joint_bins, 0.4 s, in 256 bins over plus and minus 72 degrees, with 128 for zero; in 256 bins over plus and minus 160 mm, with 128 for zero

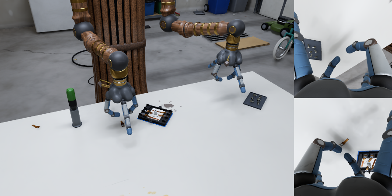R joints -2 -3 -9 98 -1 -94 -76, 505 -154 59, 0 0 -100, 5 100 0, 16, tips 0 -18 163, 146 0 157, 0 18 163, -146 0 157. L joints -5 -1 30 105 1 -104 65, 488 431 129, 0 0 -100, 0 -100 0, 33, tips 0 26 163, 145 0 158, 0 -26 163, -145 0 159. Torso joints 583. Base. Camera 1364 -362 745, -77 30 -56, 36 93 1

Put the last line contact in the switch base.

128 128 128 117 128 139 128 21 128 128 128 128 128 128 128 128 128 128 128 128 128 128 128 128 128 128 128 43 128 128 128 128 128 128 128 128 128 128 128 128 128 128 128 128
